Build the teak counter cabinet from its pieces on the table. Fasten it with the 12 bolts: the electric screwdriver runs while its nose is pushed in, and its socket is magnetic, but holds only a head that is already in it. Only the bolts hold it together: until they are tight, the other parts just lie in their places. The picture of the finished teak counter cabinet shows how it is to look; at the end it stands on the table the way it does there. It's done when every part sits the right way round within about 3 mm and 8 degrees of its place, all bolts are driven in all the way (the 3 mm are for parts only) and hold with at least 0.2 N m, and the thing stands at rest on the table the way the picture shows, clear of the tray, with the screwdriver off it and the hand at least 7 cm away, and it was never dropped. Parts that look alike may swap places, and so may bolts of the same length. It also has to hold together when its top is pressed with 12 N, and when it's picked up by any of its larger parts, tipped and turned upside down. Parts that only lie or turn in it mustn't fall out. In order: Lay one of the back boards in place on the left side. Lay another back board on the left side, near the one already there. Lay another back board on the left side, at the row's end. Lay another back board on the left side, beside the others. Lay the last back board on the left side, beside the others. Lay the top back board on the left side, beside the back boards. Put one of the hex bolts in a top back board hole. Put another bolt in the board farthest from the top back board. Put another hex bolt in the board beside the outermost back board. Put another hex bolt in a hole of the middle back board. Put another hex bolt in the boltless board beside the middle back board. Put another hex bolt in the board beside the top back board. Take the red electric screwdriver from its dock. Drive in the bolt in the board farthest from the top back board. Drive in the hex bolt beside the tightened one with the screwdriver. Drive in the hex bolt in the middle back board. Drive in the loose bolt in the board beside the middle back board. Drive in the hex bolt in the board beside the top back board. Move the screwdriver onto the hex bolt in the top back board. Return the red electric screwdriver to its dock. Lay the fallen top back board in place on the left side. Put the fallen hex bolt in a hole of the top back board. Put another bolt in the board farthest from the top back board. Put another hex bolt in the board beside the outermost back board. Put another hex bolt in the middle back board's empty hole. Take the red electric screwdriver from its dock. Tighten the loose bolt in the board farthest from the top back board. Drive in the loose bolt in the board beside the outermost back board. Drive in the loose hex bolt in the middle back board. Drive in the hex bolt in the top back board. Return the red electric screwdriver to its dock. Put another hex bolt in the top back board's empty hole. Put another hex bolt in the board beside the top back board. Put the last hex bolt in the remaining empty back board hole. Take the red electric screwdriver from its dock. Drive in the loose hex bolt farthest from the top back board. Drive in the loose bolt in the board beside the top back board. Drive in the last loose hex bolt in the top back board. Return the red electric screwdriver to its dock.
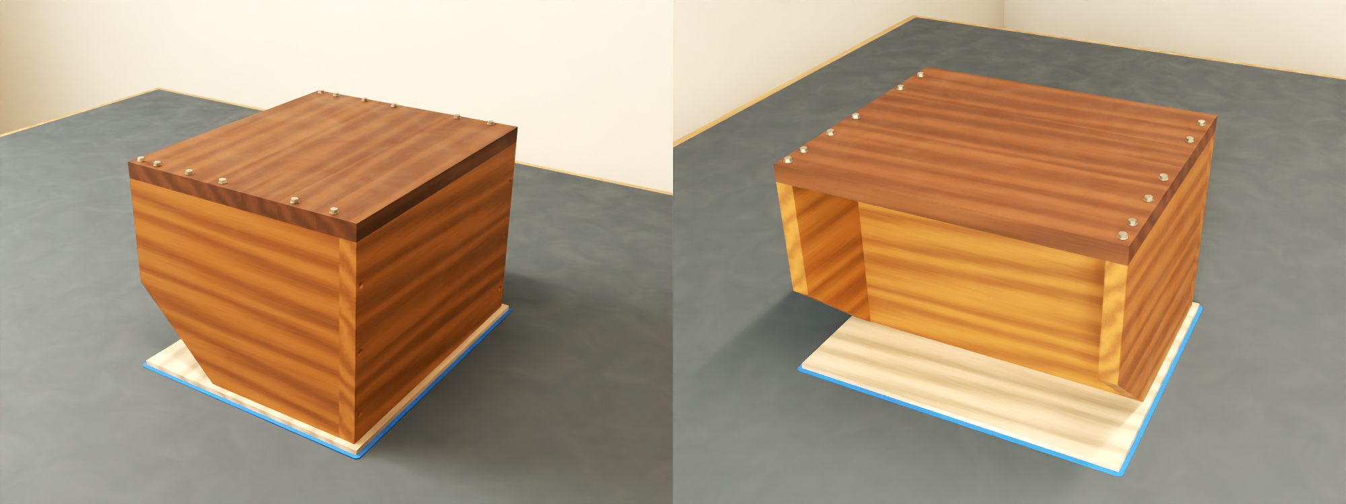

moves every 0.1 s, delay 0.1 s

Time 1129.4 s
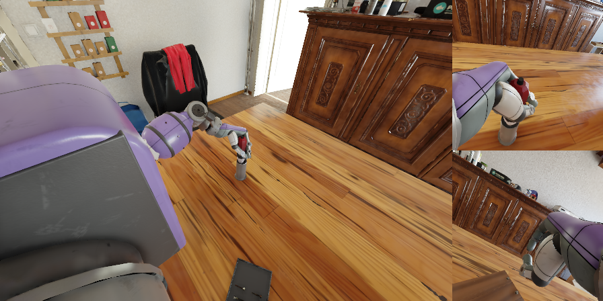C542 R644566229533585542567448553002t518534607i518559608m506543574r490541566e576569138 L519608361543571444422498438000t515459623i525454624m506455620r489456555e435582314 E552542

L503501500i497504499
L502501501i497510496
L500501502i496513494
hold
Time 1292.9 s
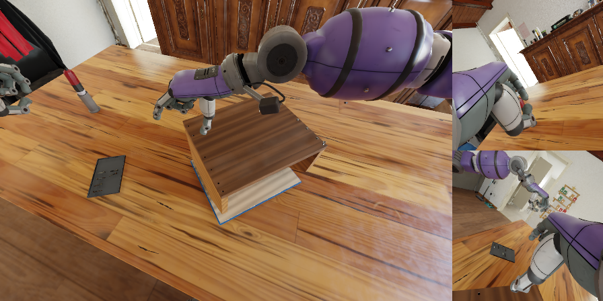C554 R477568316460592501409460504057t514498624i515596625m506543574r490540566e591532299 L396562328504585553514552416002t517465606i518441608m506457574r490460566e387569217 E491554

hold
hold
hold
hold
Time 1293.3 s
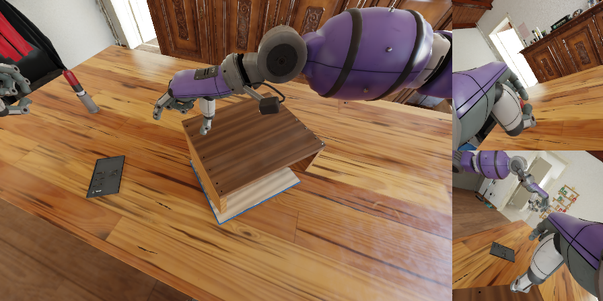C554 R477568316460591501409460504057t514498624i515596625m506543574r490540566e591532299 L396562328504585553514552416002t517465606i518441608m506457574r490460566e387569217 E491554

hold
hold
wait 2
E502500
E517497
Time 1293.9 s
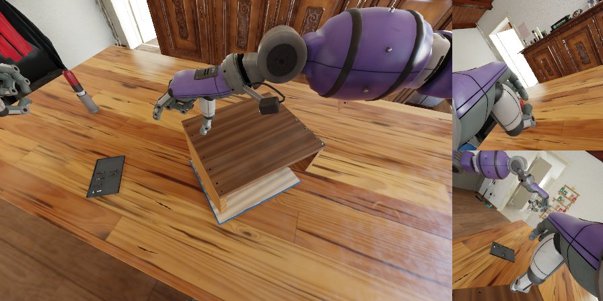C554 R477568316460591501409460504057t514498624i515596625m506543574r490540566e591532299 L396562328504585553514552416002t517465606i518441608m506457574r490460566e387569217 E491554

E545492
E579487
E604482
E613481
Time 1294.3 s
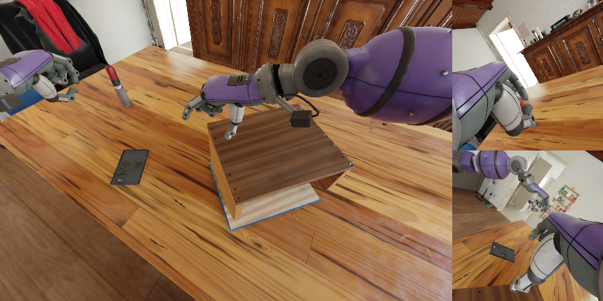C552 R496569318461591510412460524057t514498624i515596625m506543574r490540566e603533278 L419563348515585551496552415002t517465606i518441608m506457574r490460566e387570241 E503552

E603482
E574487
hold
hold
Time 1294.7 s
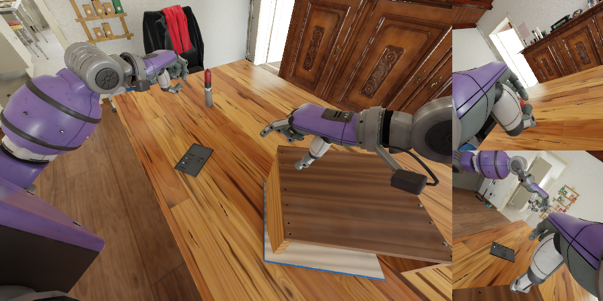C548 R532570312468591525429460557057t514498624i515596625m506543574r490540566e614534231 L474564370534585540462552424002t517465606i518441608m506457574r490460566e401572285 E527548

hold
hold
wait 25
L499503499499500500500
L498509498498500501500
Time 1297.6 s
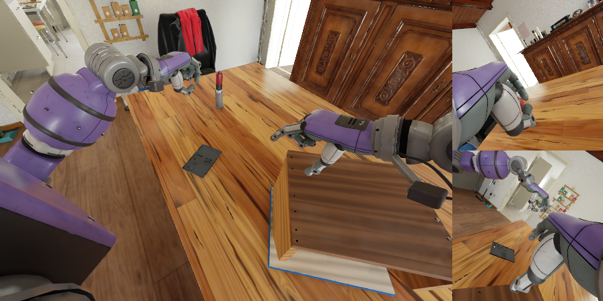C548 R535571311469591526431460560057t514498624i515596625m506543574r490540566e614535227 L479564371536585539459552425002t517465606i518441608m506457574r490460566e403572289 E529547

L496518497496499502500
L493528495493498502500
L491537493490498503500
L490540492489499503500
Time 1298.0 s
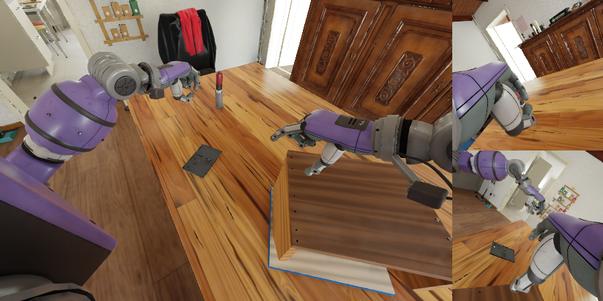C548 R535571311469591526431460560057t514498624i515596625m506543574r490540566e614535227 L477572369533588534459546421002t517465606i518441608m506457574r490460566e402573286 E529547

L489541492489498503500
L488542493489498504500
L489543493489498504500
L489544493489498504500
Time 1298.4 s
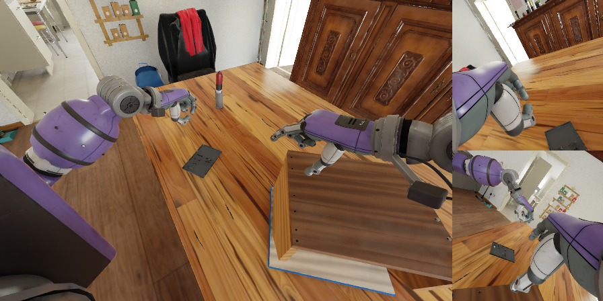C548 R535571311469591526431460560057t514498624i515596625m506543574r490540566e614535227 L472591365528594520459530414002t517465606i518441608m506457574r490460566e401575281 E529547

L488544493488498504500
L488544492488498503500
L489541493489498503500
L489542493489498504500
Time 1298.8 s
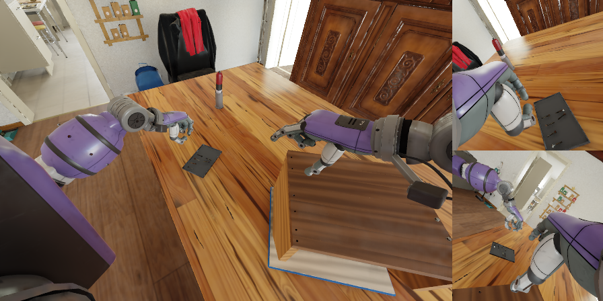C548 R535571311469591526431460560057t514498624i515596625m506543574r490540566e614535227 L467610361523597504461513409002t517465606i518441608m506457574r490460566e401577279 E529547

L490540493490498504500
L491539493491498503500
L492532494492499503500
L494521496494499502500
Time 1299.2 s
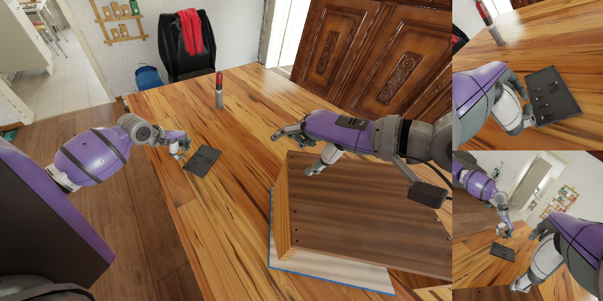C548 R535571311469591526431460560057t514498624i515596625m506543574r490540566e614535227 L462628357518598489463496407002t517465606i518441608m506457574r490460566e403580278 E529547

L497512497497499501500
hold
L500501500
hold
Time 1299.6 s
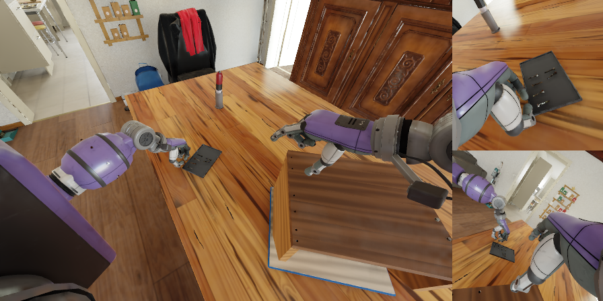C548 R535571311469591526431460560057t514498624i515596625m506543574r490540566e614535227 L460635356516597483464490407002t517465606i518441608m506457574r490460566e404581278 E529547

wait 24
L501501500
L503502498
L506504497
L509508495
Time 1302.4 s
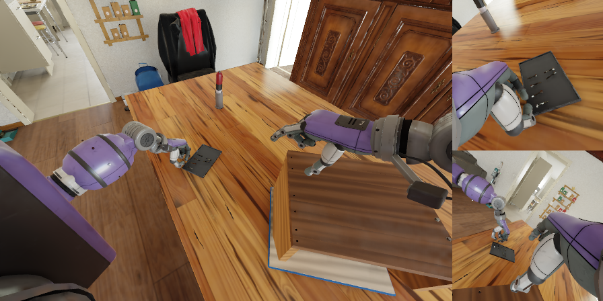C548 R535571311469591526431460560057t514498624i515596625m506543574r490540566e614535227 L461635355516597483464490407002t517465606i518441608m506457574r490460566e404581278 E529547

L511509494500501500500
L508508495
L504507498500500500500
L501507499
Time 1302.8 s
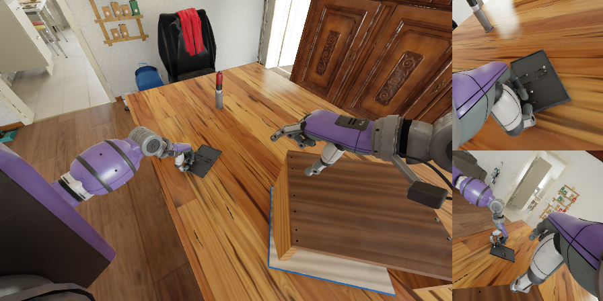C548 R535571311469591526431460560057t514498624i515596625m506543574r490540566e614535227 L465639353516597483463490407002t517465606i518441608m506457574r490460566e406584277 E529547

L500506500
L500505500
L500505499
hold
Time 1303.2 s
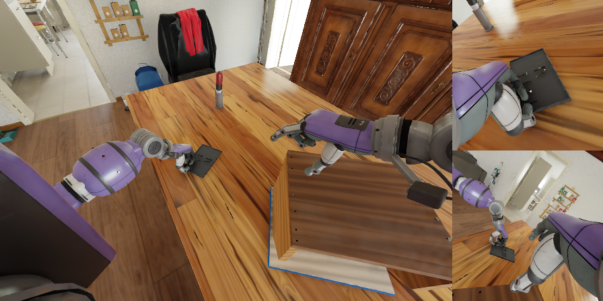C548 R535571311469591526431459560057t514498624i515596625m506543574r490540566e614535228 L465640354516597484464491407001t517465606i519442607m506457574r490460566e407584277 E529547

Li499498502
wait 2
Li499497503
Lt500498500i499500502
Lt500495500i500503501
Li500504501
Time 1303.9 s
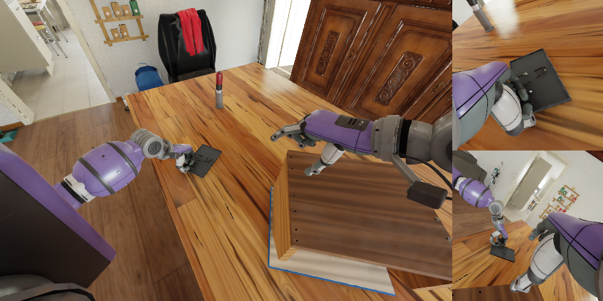C548 R535571311469591526431460560057t514498624i515596625m506543574r490540566e614535227 L465640354517597484464491407000t517464606i519443607m506457574r490460566e407585277 E529547

Li500504501
Lt500497500i500503501
Lt500502500i500499501
Lt500499498i500501499m500500499r500500499
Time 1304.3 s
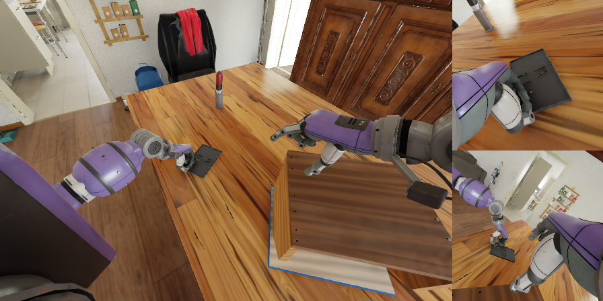C548 R535571311469591526431460560057t514498624i515596625m506543574r490540566e614535227 L465640354517597484464491407000t517461607i519447607m506457574r490460566e407585277 E529547

Lm500500497r500500497
Lt500497499i500502500
Lm500500497r500500497
Lm500500497r500500497
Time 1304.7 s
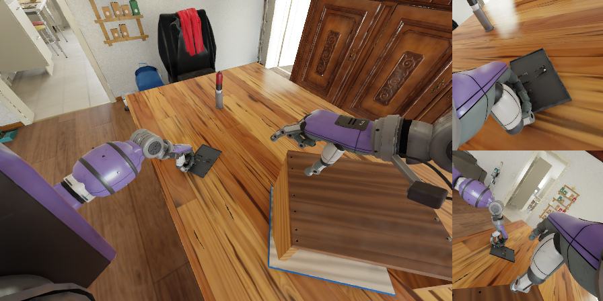C548 R535571311469591526431460560057t514498624i515596625m506543574r490540566e614535227 L465640354517597484464491407000t517461605i519448606m506457572r490460563e407585277 E529547

Lt501498499m500500497r500499498
Lr500499498
hold
Lm500499499
hold
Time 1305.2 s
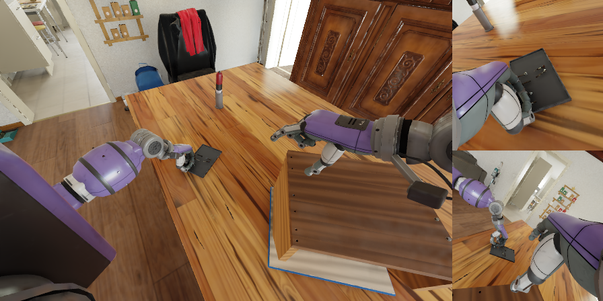C548 R535571311469591526431460560057t514498624i515596625m506543574r490540566e614535227 L465640354517597484464491407000t518461606i519449606m506457568r490459560e407585277 E529547

L499503498
L500502499501500500500
L500501500506500498500
L501500501510500496500
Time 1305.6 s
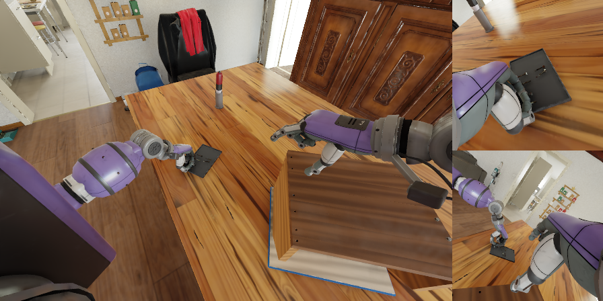C548 R535571311469591526431460560057t514498624i515596625m506543574r490540566e614535227 L465640354517598486464493407000t518461606i519449606m506456567r490459560e407585277 E529547

L501500502513500495500t500500499i500497501m500500502r500500502
L501501503512500495500t500503500i499494501m500501504r500501505
L501501502508500496500t500504501i499493501m500500503r500501505
L500500501505500498500t500504501m500500505r500501504
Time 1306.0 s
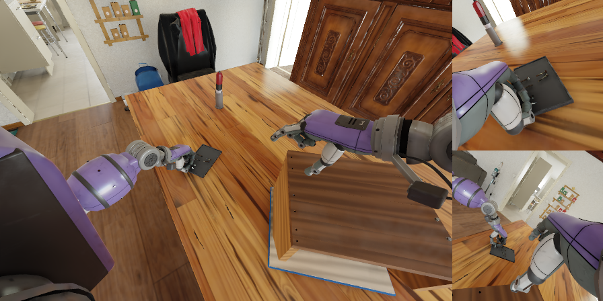C548 R535570311469591526431460560057t514498624i515596625m506543574r490540566e614535227 L466640356524597503464511407000t518462605i519445607m506456570r490459563e405587270 E529547

L500501500t500503501m500500504
Lt500503501
L500503500t500503501
Lt500504502
L500505499t499504502
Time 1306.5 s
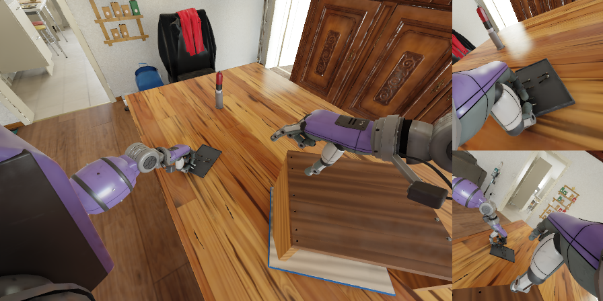C548 R535571311469591526431460560057t514498624i515596625m506543574r490540566e614535227 L466640356525597506464515408001t518464605i518441608m506456574r490460566e405587268 E529547

hold
Lt499504503
L500506499
hold
Lt499504504
hold
Lt499501503i500503500
Lt500497501i501505500
Li501505500
Lt500497501i501505500
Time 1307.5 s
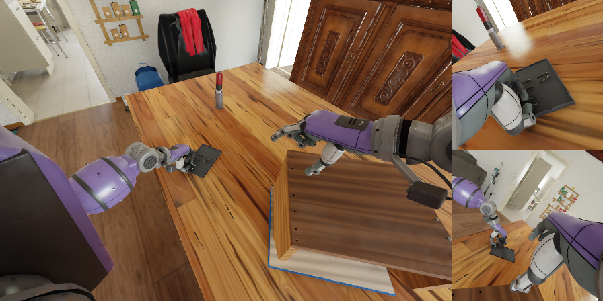C548 R535571311469591526431459560057t514498624i515596625m506543574r490540566e614535228 L466640356525597505464514408000t518464606i519443608m506456574r490460566e405587269 E529547

Lt499498501i500504500
hold
Lt499501500i500502499
Lt500499499i501503497m500500497r500499498
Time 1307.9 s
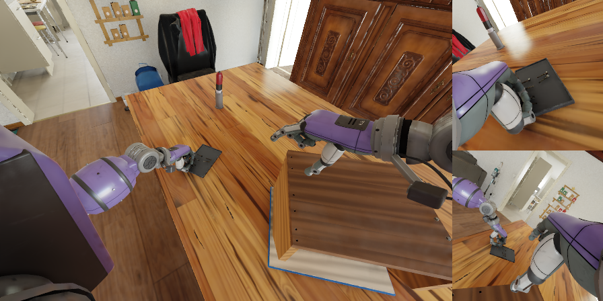C548 R535571311469591526431459560057t514498624i515596625m506543574r490540566e614535228 L466640356525597505464514408000t518461606i519447609m506456574r490460566e405587269 E529547

Lr500500497
Li501503498m500500497
Lm500500497r500500497
Lm500500497
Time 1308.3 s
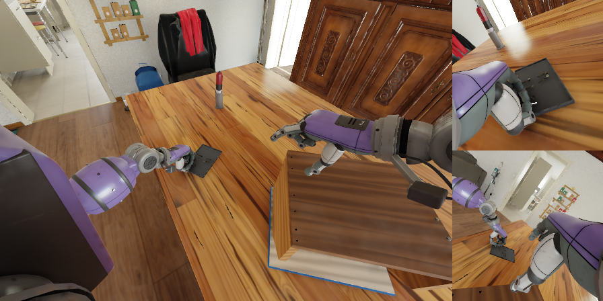C548 R535571311469591526431459560057t514498624i515596625m506543574r490540566e614535228 L466640356525597505464514408000t518461605i519448608m506456571r490460563e406587269 E529547

Lm500500497r500499498
L500503500i500503499
L500501500
L500497500t500500501m500500501
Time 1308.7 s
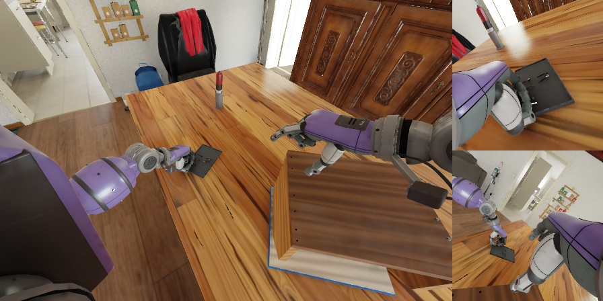C548 R535571311469591526431460560057t514498624i515596625m506543574r490540566e614535227 L466640356525597505464514408000t518461605i520448608m506456568r490459561e406587269 E529547

L500491499i500502499
L501484500r500500501
L500481500t499499500i500501499m500500501
L500482500m500500501
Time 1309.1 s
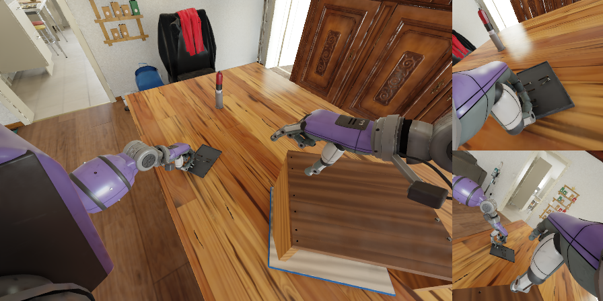C548 R535570311469591526431460560057t514498624i515596625m506543574r490540566e614535227 L466636356525597505464514408000t518462606i519449608m506456569r490459561e404586268 E529547

L500487500
L500492500t500499500m500500501r500500501
L501496500
hold
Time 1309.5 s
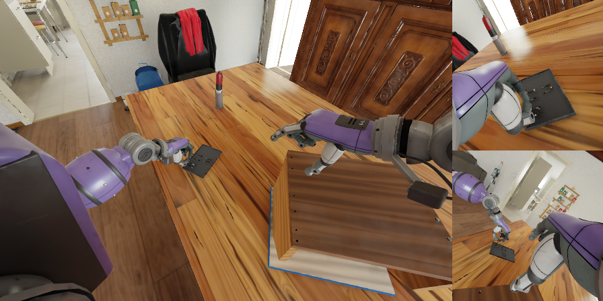C548 R535570311469591526431460560057t514498624i515596625m506543574r490540566e614535227 L466630356525597505464514408000t517462606i519449608m507457569r490459562e403585269 E529547

hold
hold
hold
hold
hold
hold
hold
hold
hold
hold
hold
hold
hold
Lm500500501
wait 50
L500501501
L499503506499502500500t500501500i500499500m500500501r500501501
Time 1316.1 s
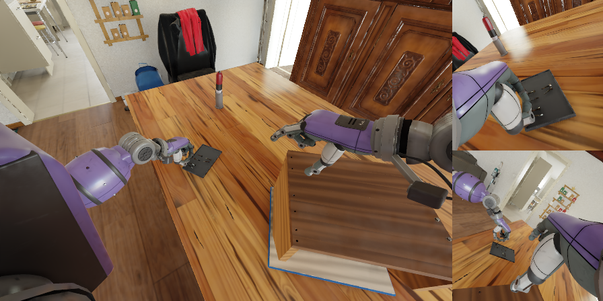C548 R535571311469591526431460560057t514498624i515596625m506543574r490540566e614535227 L466630356525597505464514408000t517461606i519449608m507457570r490459562e403585269 E529547

L499505511497504501500t500502500i499495500m500500502r500501502
L499507518496505502500t500504500i499493500r500501503
L498509523495506503500i499494500m500500502
L498508521496506502500m499500502
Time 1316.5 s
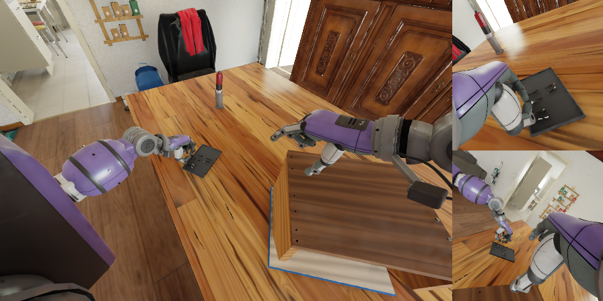C548 R535571311469591526431460560057t514498624i515596625m506543574r490540566e614535227 L466633361523597499458509410000t517464606i519443608m507457572r490460565e404582276 E529547

L499505516497504501500
L499502507t500500501i500499500
L500500502500501500500
L500500500
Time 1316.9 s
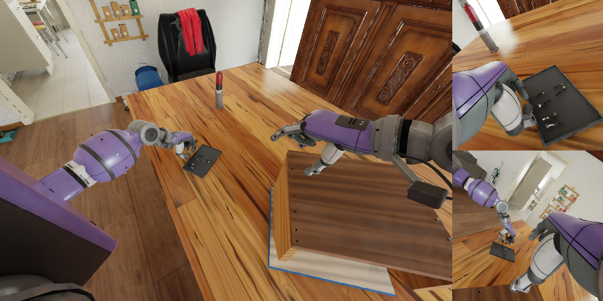C548 R535571311469591526431460560057t514498624i515596625m506543574r490540566e614535227 L465635367521598494453505412001t517465606i518441608m506457574r490460566e407581284 E529547

hold
hold
L500500500
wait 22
L502502499500498500500
L505504497500496500500
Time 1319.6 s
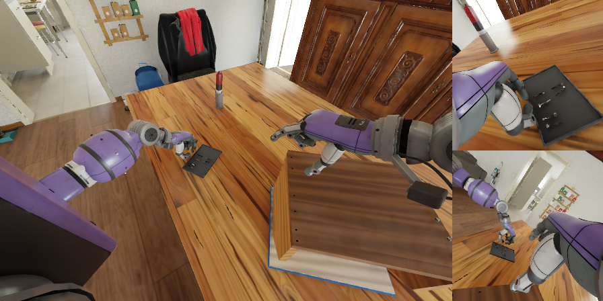C548 R535571311469591526431460560057t514498624i515596625m506543574r490540566e614535227 L465635367521598495453505412001t517465607i518441608m506457574r490460566e407581284 E529547

L508506495500493500500
L510508493500491501500
L510508494500492500500
L507507496500494500500
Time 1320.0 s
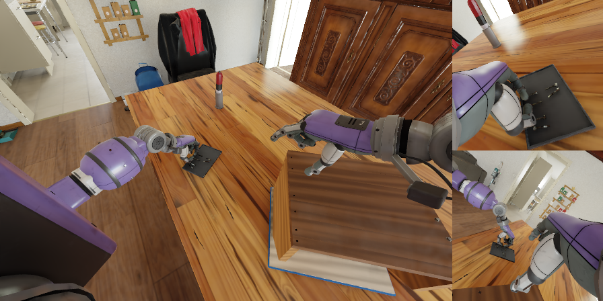C548 R535571311469591526431460560057t514498624i515596625m506543574r490540566e614535227 L469638364521598497463505407001t517465607i518441608m506457574r490460566e409584281 E529547

L504507498
L502506499500499500500
L500505500
L500504500
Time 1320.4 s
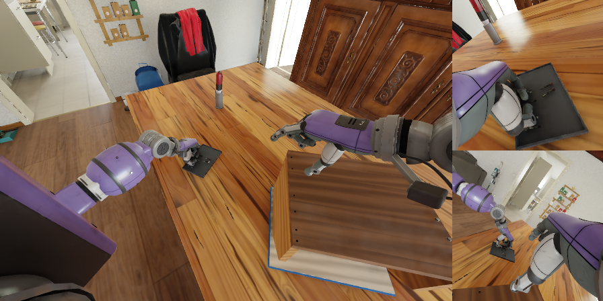C548 R535571311469591526431460560057t514498624i515596625m506543574r490540566e614535227 L471640364522598498467505406001t518465606i518441608m506457574r490460566e412587279 E529547

L500504500
hold
hold
Lt500502500
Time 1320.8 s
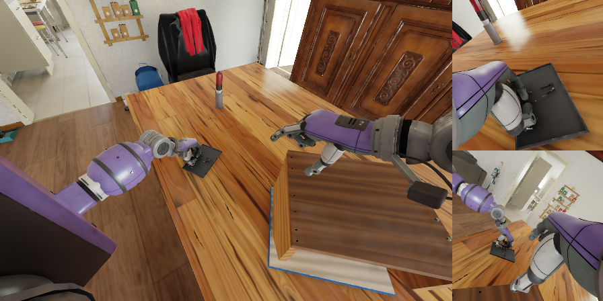C548 R535571311469591526431460560057t514498624i515596625m506543574r490540566e614535227 L471641364522598498467505406000t518464606i518441608m506457574r490460566e412588280 E529547

Lt500502501
hold
Lt499502502
L500504498
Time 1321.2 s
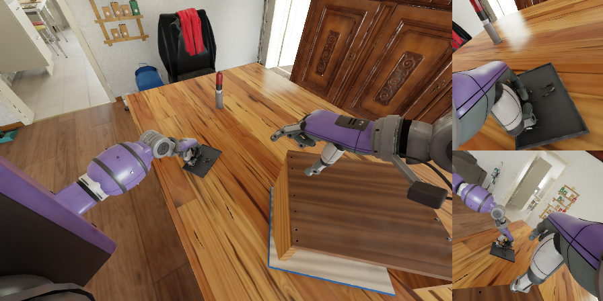C548 R535571311469591526431460560057t514498624i515596625m506543574r490540566e614535227 L471641364522598498467505406000t518464606i518441608m506457574r490460566e412588280 E529547

L500505498t499503501
hold
hold
Lt500503502
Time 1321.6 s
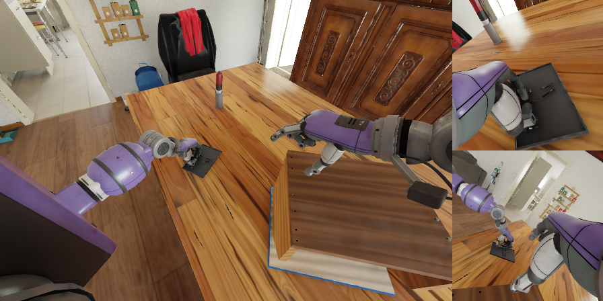C548 R535571311469591526431460560057t514498624i515596625m506543574r490540566e614535227 L471641364522598498467505406001t517464605i518441608m506457574r490460566e412588280 E529547

hold
Lt500504503
Lt500502502i500501500
Lt500497501i501505500
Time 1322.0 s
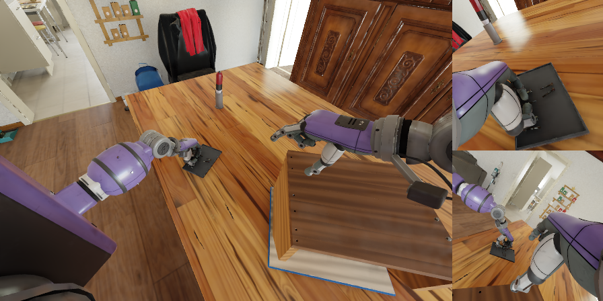C548 R535571311469591526431460560057t514498624i515596625m506543574r490540566e614535227 L471640364522598498467505406001t518465606i518441608m506457574r490460566e412588280 E529547

Li500505500
Lt499497500i500505500
Lt499498500i500505500
Lt500498500
